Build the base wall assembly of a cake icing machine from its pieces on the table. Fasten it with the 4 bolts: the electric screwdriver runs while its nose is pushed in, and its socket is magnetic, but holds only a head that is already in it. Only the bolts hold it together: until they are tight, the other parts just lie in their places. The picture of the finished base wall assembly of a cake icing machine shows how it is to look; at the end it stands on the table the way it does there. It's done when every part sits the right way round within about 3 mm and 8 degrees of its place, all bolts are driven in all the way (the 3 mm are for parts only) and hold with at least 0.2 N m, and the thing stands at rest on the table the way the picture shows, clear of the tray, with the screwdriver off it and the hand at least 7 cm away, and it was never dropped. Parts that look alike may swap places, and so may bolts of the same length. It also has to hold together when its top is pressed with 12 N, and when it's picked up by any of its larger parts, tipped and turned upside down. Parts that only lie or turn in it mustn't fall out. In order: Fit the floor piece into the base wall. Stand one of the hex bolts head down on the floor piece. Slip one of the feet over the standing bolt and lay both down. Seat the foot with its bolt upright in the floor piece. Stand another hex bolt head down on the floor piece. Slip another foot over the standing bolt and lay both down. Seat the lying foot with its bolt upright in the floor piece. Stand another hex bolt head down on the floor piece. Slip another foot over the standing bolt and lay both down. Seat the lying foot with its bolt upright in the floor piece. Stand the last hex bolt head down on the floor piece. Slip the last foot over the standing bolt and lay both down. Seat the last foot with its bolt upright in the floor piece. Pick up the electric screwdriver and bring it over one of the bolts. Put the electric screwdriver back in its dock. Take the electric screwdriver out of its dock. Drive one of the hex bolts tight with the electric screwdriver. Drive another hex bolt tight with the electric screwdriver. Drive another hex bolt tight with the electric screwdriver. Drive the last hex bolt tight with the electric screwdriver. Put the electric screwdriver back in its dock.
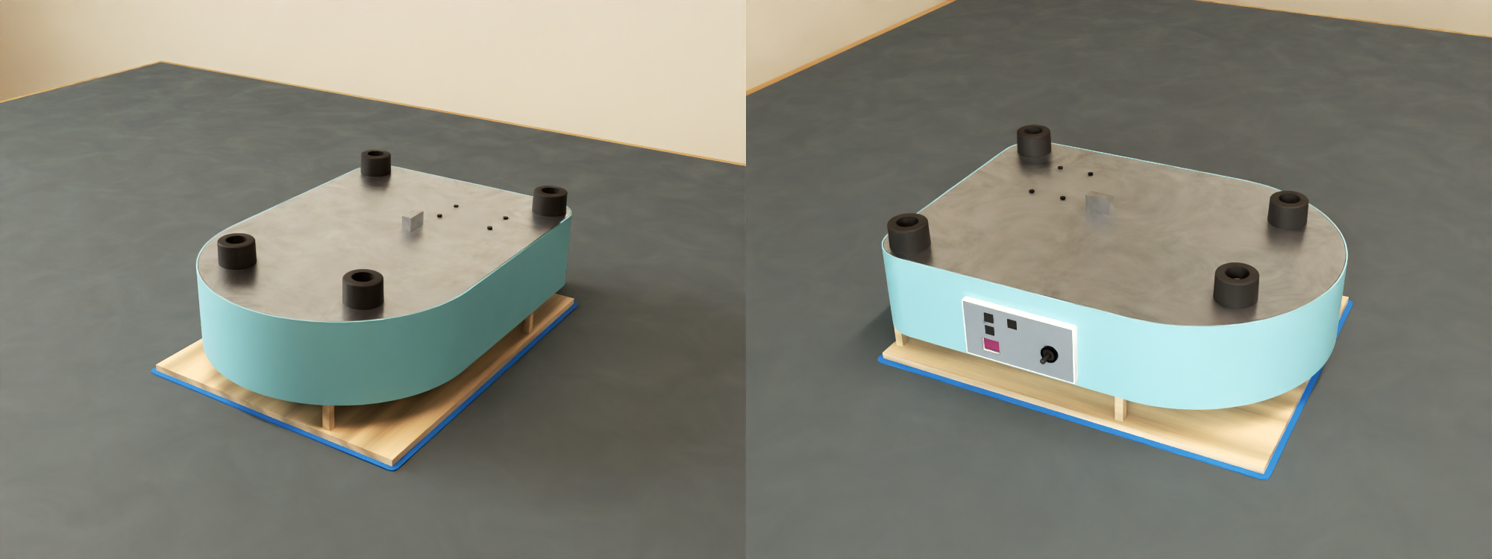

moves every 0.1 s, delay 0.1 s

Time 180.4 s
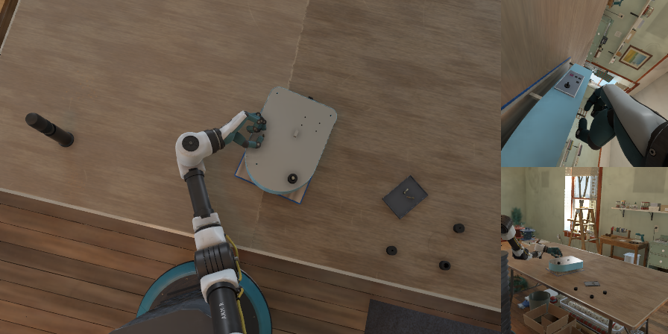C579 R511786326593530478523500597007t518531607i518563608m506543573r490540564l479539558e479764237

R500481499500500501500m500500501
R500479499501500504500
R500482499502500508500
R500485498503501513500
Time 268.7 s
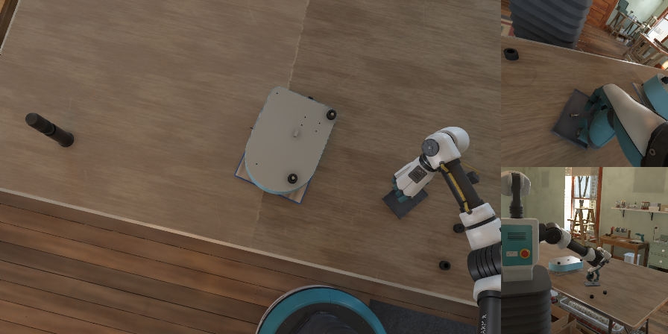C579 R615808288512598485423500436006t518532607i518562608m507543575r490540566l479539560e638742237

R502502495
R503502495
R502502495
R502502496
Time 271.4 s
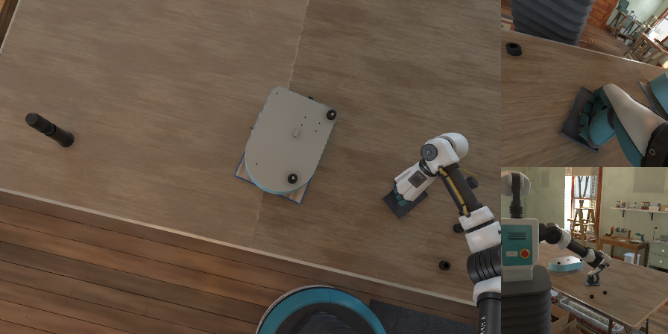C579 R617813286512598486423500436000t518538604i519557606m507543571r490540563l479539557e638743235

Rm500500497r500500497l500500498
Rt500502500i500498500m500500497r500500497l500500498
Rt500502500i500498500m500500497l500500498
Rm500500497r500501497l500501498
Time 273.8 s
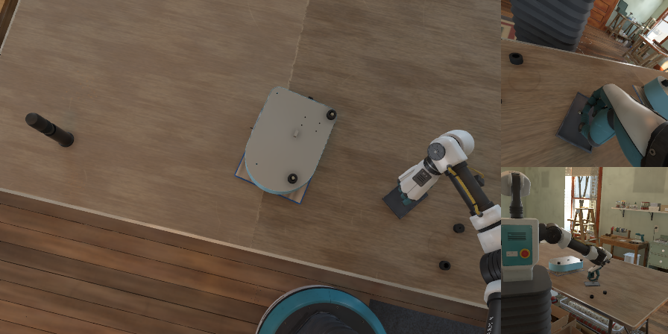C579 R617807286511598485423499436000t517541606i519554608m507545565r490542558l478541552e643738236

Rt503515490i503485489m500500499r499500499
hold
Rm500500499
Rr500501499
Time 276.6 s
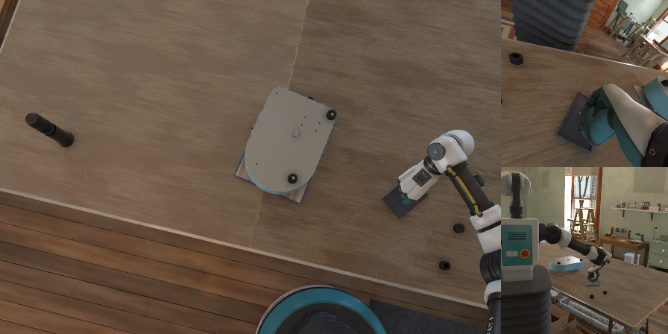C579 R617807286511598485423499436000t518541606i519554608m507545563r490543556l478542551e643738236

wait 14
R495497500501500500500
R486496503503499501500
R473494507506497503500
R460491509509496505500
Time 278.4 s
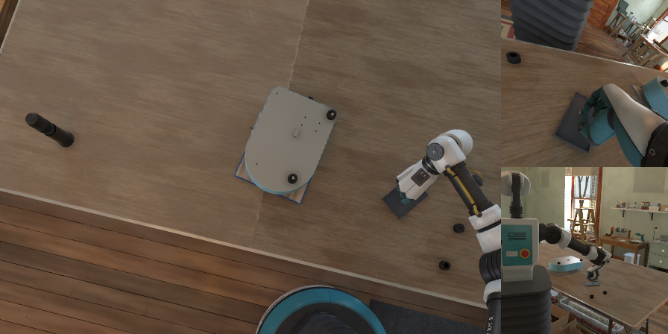C579 R615806286510599487424500435000t518541606i519554608m507545563r490543556l478542551e643739236

R451489512512496505500
R448488513513496506500
R448488513513496507500
R448486513513497507500
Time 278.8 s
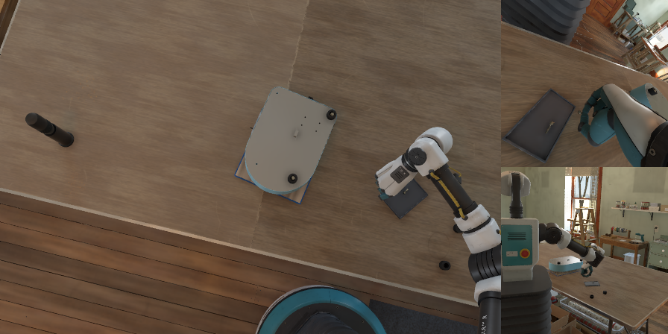C579 R597803292504600502427504431000t518541606i519554608m507545563r490543556l478542551e638743236

R449483512513497507500
R449481510513498508500i503484488
R450479508513499508500
R451476507513500508500
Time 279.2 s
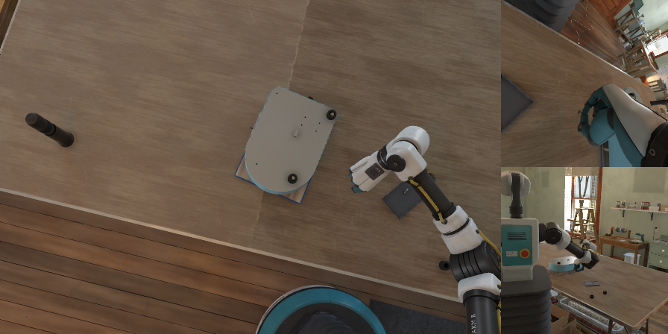C579 R576797298494598519429509430000t518541606i519554608m507545563r490543556l478542551e629748237

R452475507514500509500
R452475506514501510500
R452474505513502510500
R453472504513503510500
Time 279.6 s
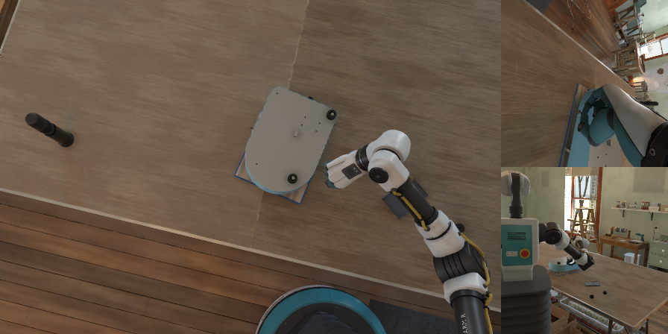C579 R559789302484592535428513432000t518541606i519554608m507545563r490543556l478542551e621752237

R453470504514503511500
R453470504514504513500
R454472504514506513500
R456473503513507514500
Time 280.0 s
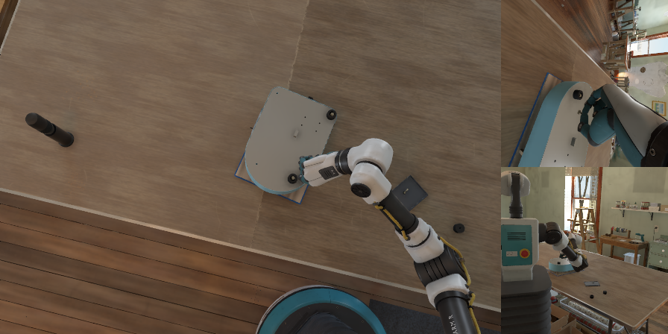C579 R537777305472580553423514438000t518541606i519554608m507545563r490543556l478542551e611757235

R459476503512508514500
R463481503512509514500
R467491501511511513500
R471502498511513512500
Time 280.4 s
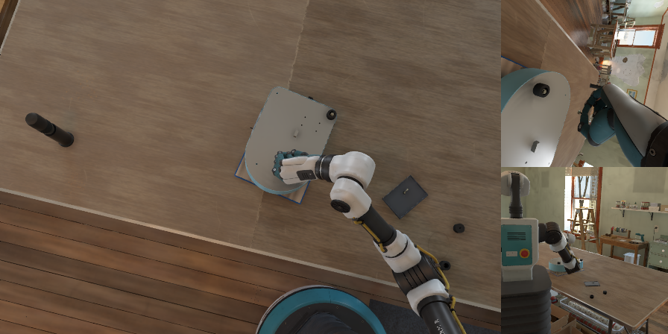C579 R519767308465563569414508449000t519541606i519554608m507545563r490543556l478542551e599763230

R475516495510514510500
R481531491508513508500
R488536490506510505500
R495531492503506502500
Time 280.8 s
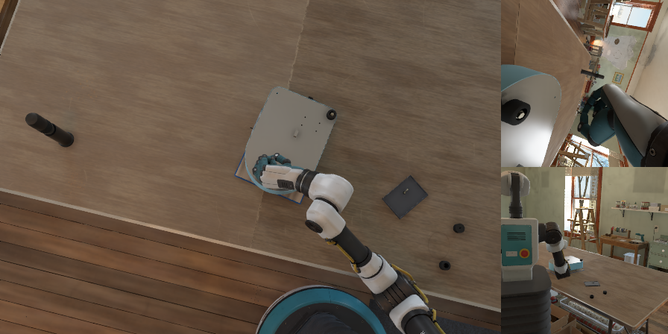C579 R509772308471549582406501466000t519541606i519554608m507545563r490543556l478542551e589771217

R499519496
R500508498501501500500
R500502499
hold
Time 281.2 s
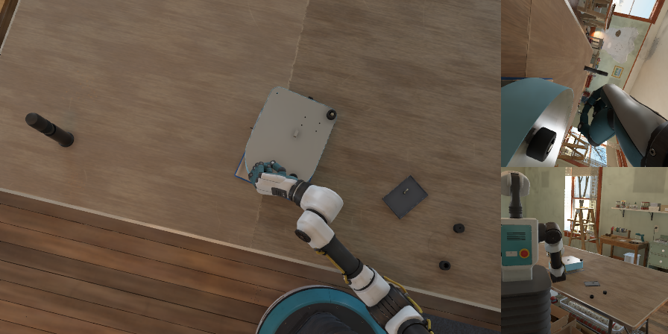C579 R508781306474546585404500471000t519541606i519554608m507545563r490543556l478542551e587775210

hold
hold
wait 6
R500501499
R500505499
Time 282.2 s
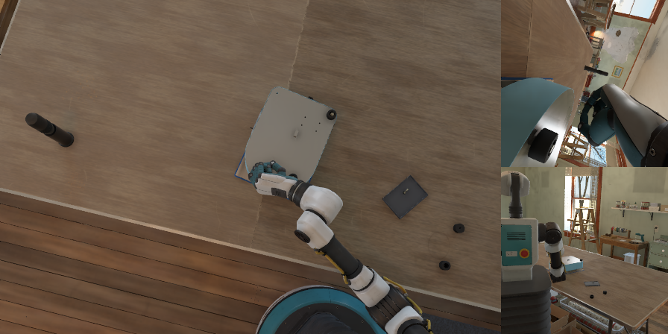C579 R508782306475546585404500471000t519541606i519554608m507545563r490543556l478542551e587775210

R500509499
R500510498
R500508498
R500505498
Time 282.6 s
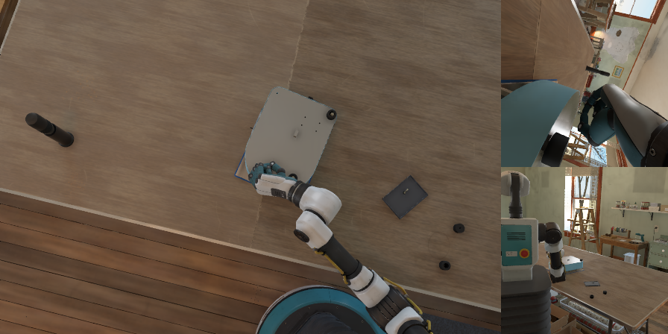C579 R508785306475546585404500471000t519541606i519554608m507545563r490543556l478542551e588775209

R500501499
hold
Rt501508496i501492495
R500498499t499500500i500499500
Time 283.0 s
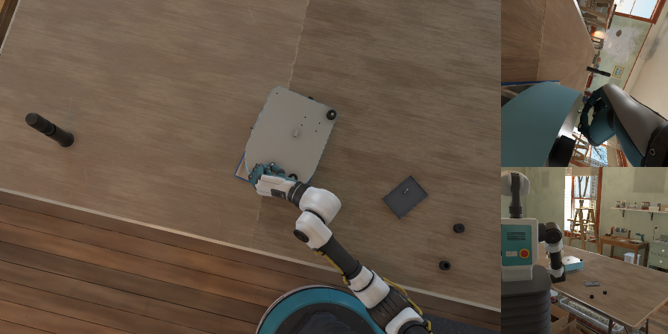C579 R508787306475546585404500471000t519541606i519554608m507545563r490543556l478542551e588775209

Rt500498500i500502500
Rt500495500i500505500
Rt500491500i499509500m500499503r500499502l500500501
Ri499507500m500500506r500498506l500500503
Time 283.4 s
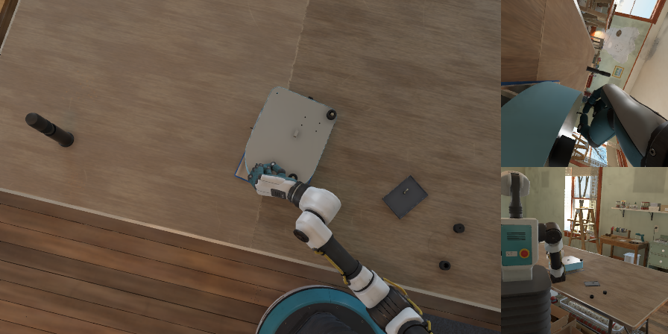C579 R508787306475546585404500471000t519538606i519557608m507545563r490543556l478542551e588775209

Rt499495500m499500506r500499504l500499504
Rm499500506r500497504l501498506
Rm500499505r500498504
Rm500499504r500499505
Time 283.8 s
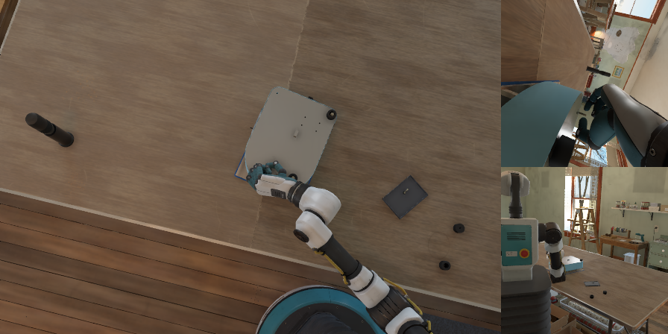C579 R508787306475546585404500471007t518532606i518563608m506544571r490540562l478540557e588775209

R500494498m500500502
R500487498m500500501l500500501
R500481499499500500500
R500479499497500499500m500500501
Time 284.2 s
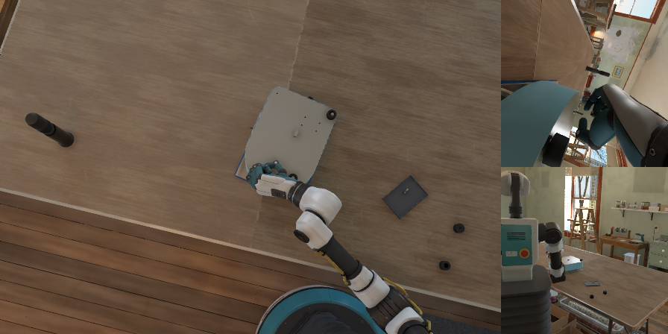C579 R508784306475546585404500471006t518531606i518563608m506543574r490540566l478540559e588775209

R500481500493500498500
R500485500488500496500
R499487501485500495500
R499488501483500495500
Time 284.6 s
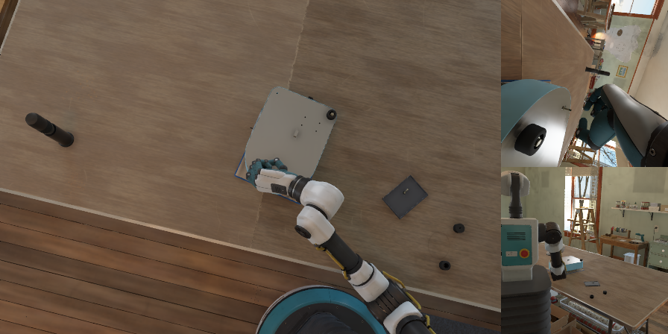C579 R508779306476554580404500471006t518531606i518563608m506543574r490540566l478540559e586773213

R499487500483500495500
R500488500483500495500
R500490500486500496500
R500492499490500497500
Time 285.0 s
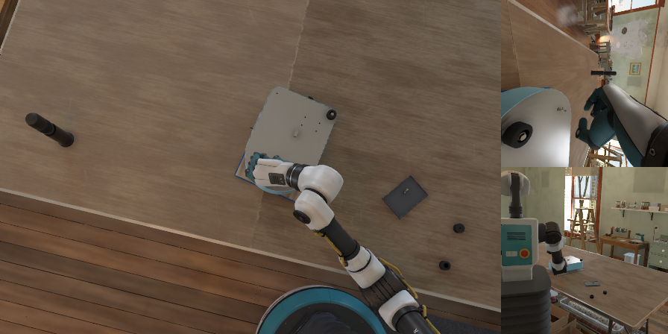C579 R508776306480573566404500471006t518531606i518563608m506543574r490540566l478540559e581766222

R500494498494500498500
R500496499
hold
hold
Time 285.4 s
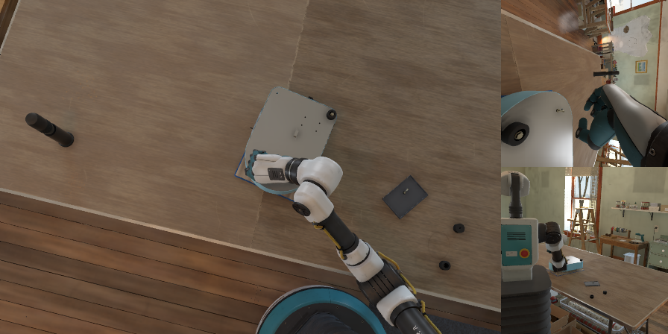C579 R508774306483580558404500471006t518531606i518563608m506543574r490540566l478540559e579763226

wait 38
Rt500497505i498504506
Rt501487514i497517515
Rt502470518i497533517
Rt500466512i499536508
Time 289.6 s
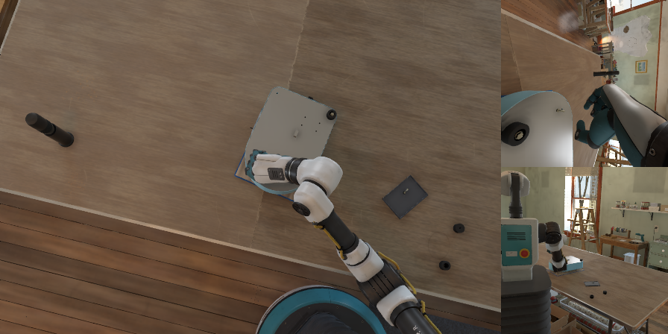C579 R508774306483579558404500471014t518527612i516569616m506543574r490540566l478540559e579763226

Rt498474504
Rt497485499i501510498
Rt497492498
Ri500501500
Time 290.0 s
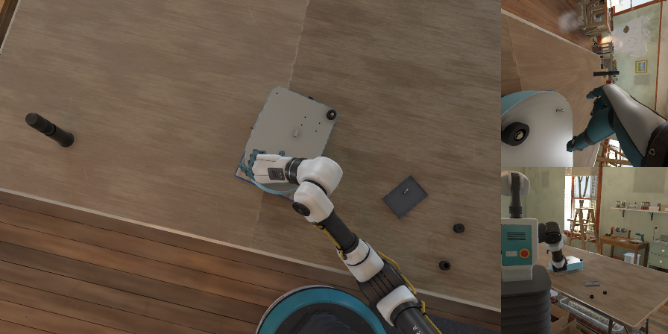C579 R508774306483579558404500471068t516491624i515606624m506543574r490540566l478540559e579763226

hold
hold
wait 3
R501498498499500500500t500501501i500499501
R503498496496501500500
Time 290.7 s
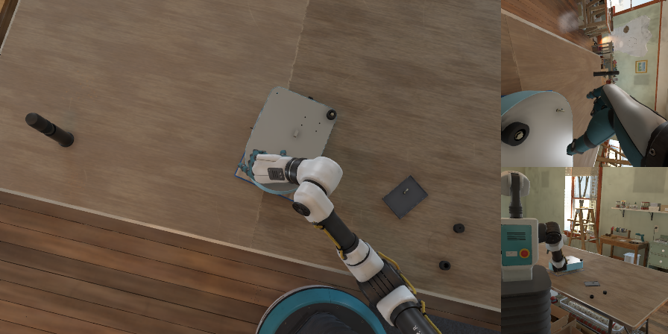C579 R508774306483580558404500471071t515488623i515606624m506543574r490540566l478540559e579763226

R507499493492503500500t500504501
R512500490487504500500t500503501i500498501
R516501488484505499500t500504501i500494502
R518501487482506499500t500503500i500495501
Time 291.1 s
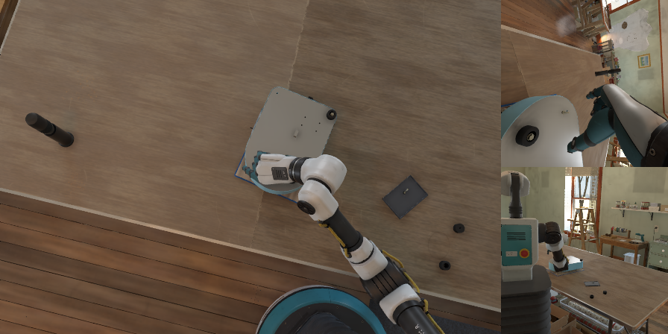C579 R511775304484585550403497475067t515491624i515604624m506543574r490540566l478540559e581763227

R518501487481506499500t500504501i500495501
R517501487481506500500t500511502i500491502m500500499r500500499l501500499
R517500487481506500500t500520502i500481502m500500497r500500497l501500497
R517501486481506499500t501529500i501472501
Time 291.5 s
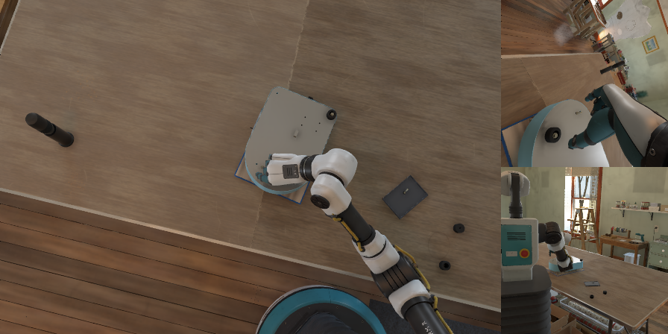C579 R519777297489596525401492485054t515499626i515594627m506543574r490540566l479540559e588761230

R518501487481506499500t501520500i501480500m500500497r500500497
R518501487481506500500t501518497i501483497m500500497r500500497l500500498
R518501488481506500500t501515495i501486495
R517501488481506500500t500503497i500498497m500499500r500501500l501500500
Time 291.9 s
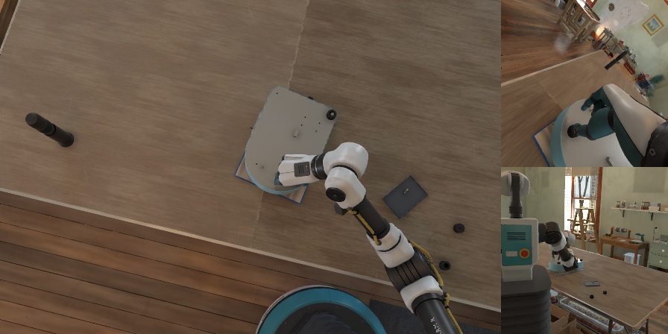C579 R526778291491600500401491496013t516527625i516566626m506543570r490540562l479540555e596760233

R517503487481506499500t499494500i499507500m500500502r500501503l500500502
R518503487481506499500t498477502i498523502m500499503r500500504l500500503
R518503487481506499500t499486502i499513502m500500502r500499503l500500503
R517503488481506500500t499489500i499509500m500501503r500500502
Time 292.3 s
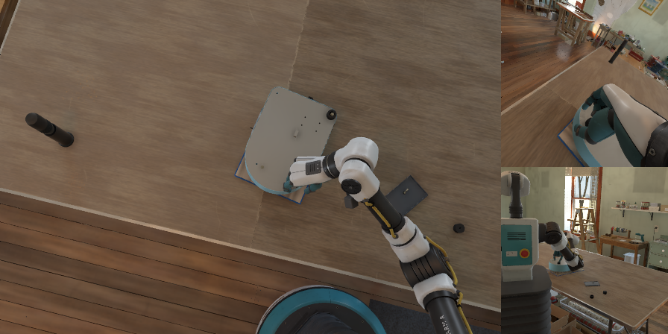C579 R532779286491597478400492505019t515523624i516572625m506543571r490540564l479540557e604758235

R517503487481506500500t501500500i500499500
R517503488481506500500t500501500l500499501
R518503488481506499500t500504500i500499500
R518503487482506499500t500510499i500493499m500500499r500500499l500500499
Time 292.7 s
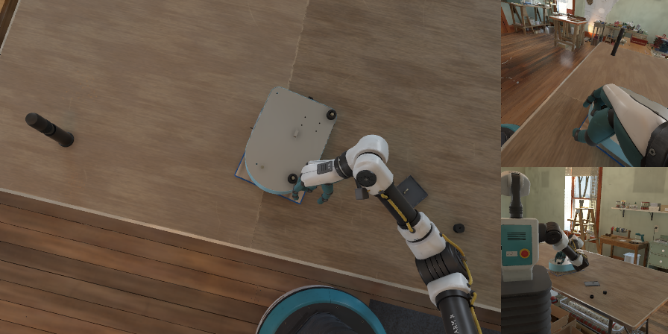C579 R540781280488587452402496517031t515515624i515579626m506544574r490540566l479539559e613755236

R516505488485505500500t501517498i501486498m500500497r500500497l501500497
R511510491490503500500t502523495i502478495
R505513495495502500500t500495501i500503501m500500501r500500501l500500502
R501509497l500500502
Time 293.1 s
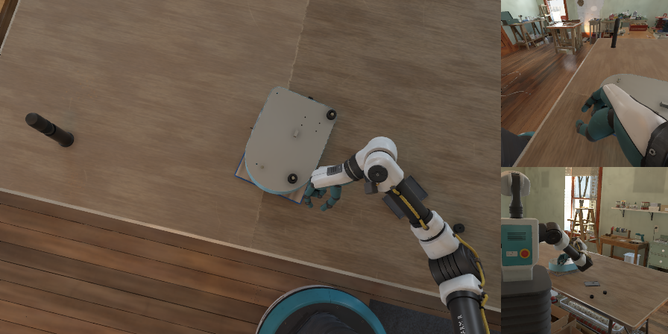C579 R545784276485576437403500523003t516534621i516561622m506544571r490540563l479539557e620754236

hold
Rm500500501r500500501l500500501
R500498499
hold
B499499497
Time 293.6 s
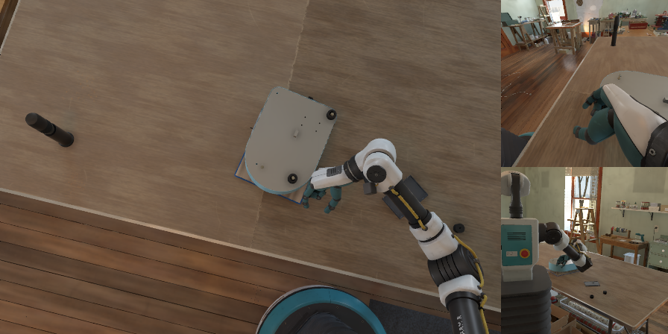C579 R545786276485576437403500524025t515519625i515575626m506544574r490540566l479539560e620755235

B495496488
B490491474
B485486460
B480482447
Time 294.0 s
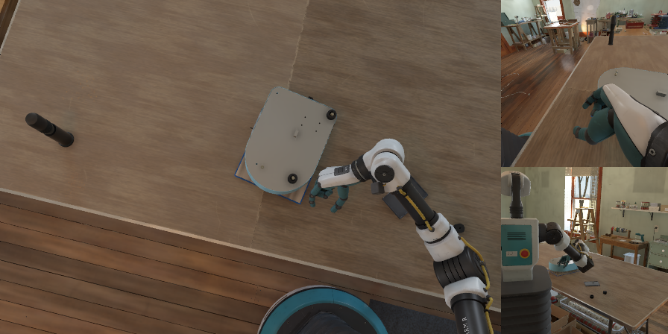C579 R550786276483576437403500526025t515519625i515575626m506544574r490540566l479539560e627755233

B476479438
B473477432
B471476427
B472476428
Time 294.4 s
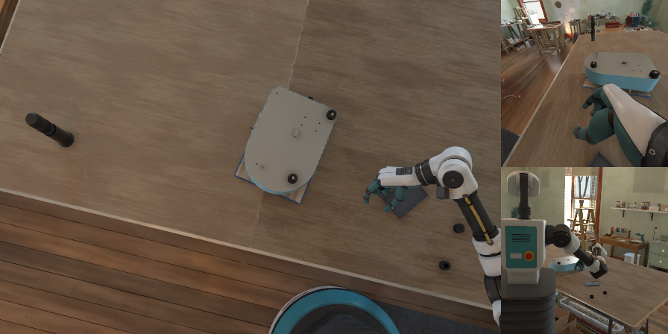C579 R586786278473576441409500542025t515519625i515575626m506544574r490540566l479539560e656754221

B474477431
B476479436
B479482445
B484486459
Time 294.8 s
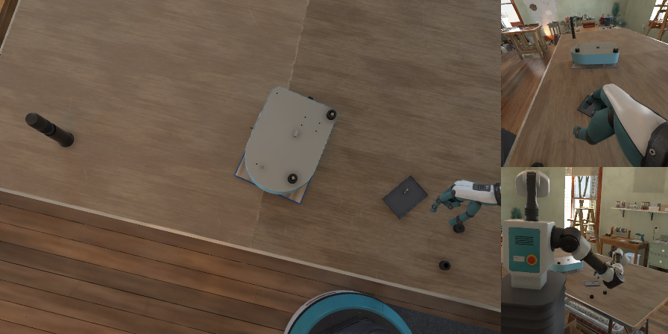C579 R631786270461576448420500560025t515519625i515575626m506544574r490540566l479539560e686755201

B489490472
B495496487
hold
hold
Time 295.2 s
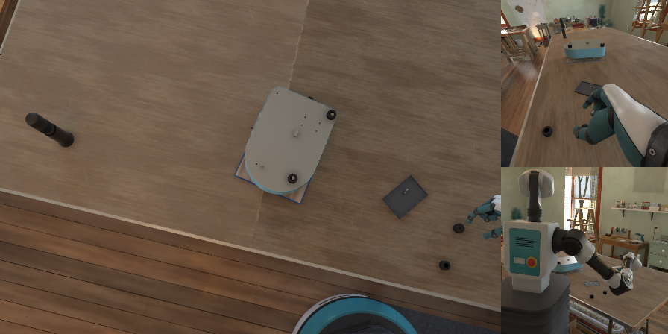C579 R653785262455576453427500569025t515519625i515575626m506544574r490540566l479539560e698755190

hold
hold
hold
hold
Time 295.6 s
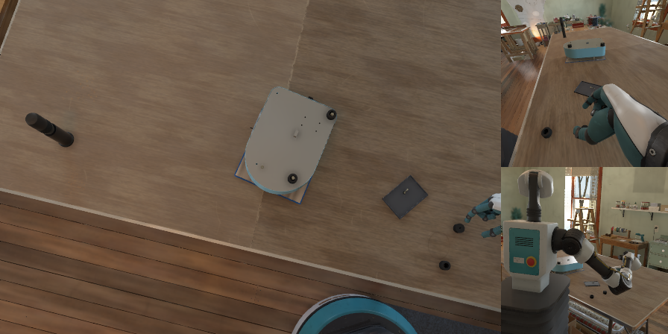C579 R653786262456576453427500569025t515519625i515575626m506544574r490540566l479539560e698755190

hold
hold
hold
hold
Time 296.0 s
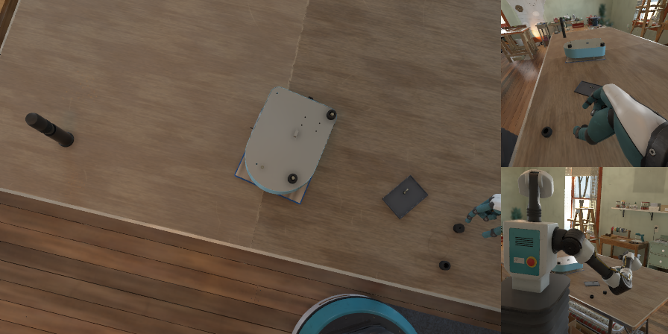C579 R653786262456576453427500569025t515519625i515575626m506544574r490540566l479539560e698755190

hold
R499500499
R499508499
R499518499
R500529498
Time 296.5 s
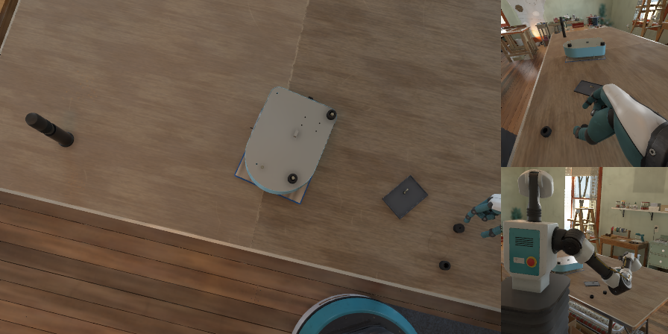C579 R653788262455576453427500569025t515519625i515575626m506544574r490540566l479539560e697755190

R500535498
R499531498
R499520498
R499509498
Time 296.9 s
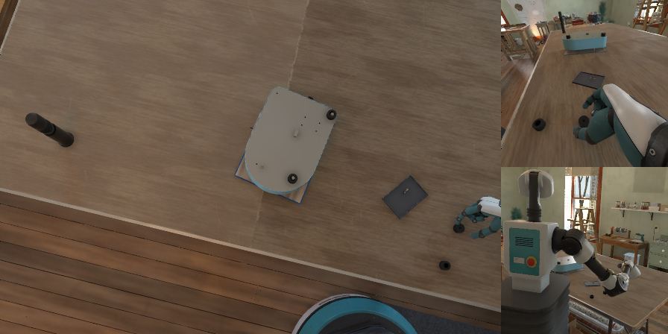C579 R653801262455576452427500569025t515519625i515575626m506544574r490540566l479539560e692759190

hold
hold
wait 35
R500499499
R499502501
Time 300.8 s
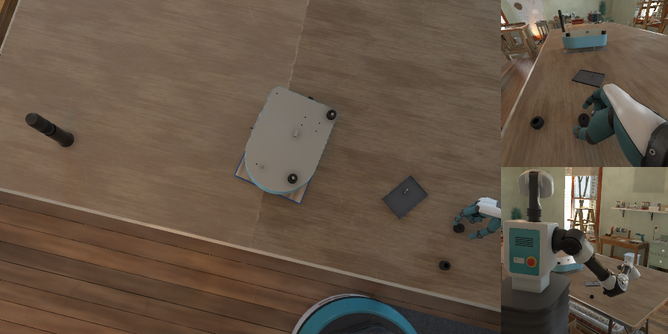C579 R653803262455576453427500569025t515519625i515575626m506544574r490540566l479539560e691760190

R498506503t500501500i500499500
R498508503
R499509501t500502500
R499508500t500506499i500495499m500500499r500500499l500500499
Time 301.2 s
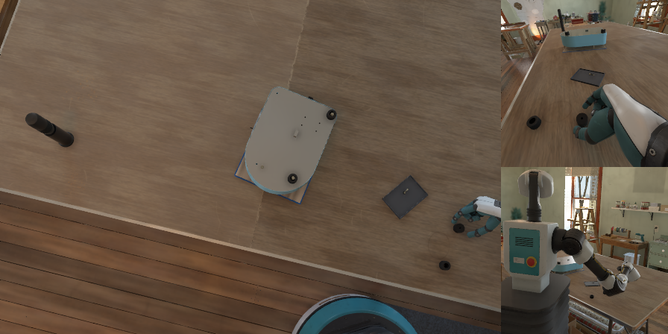C579 R652805263455576453427500569025t515519625i515574626m506544574r490540566l479539560e689760191

R499507499t500508499i500492499m500500497r500500497l501500497
R499504499t500508499
Rt500497500i500502500m500500502r500500501l500500501
Rt500495501m500500502l500500502
